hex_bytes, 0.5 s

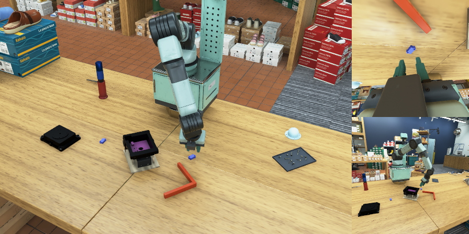R 69 915 1111, 8 89 45, -98 0 18, 30. Camera 973, 0 57 82, 100 0 0

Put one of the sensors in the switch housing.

83782F844940A88B4DADC
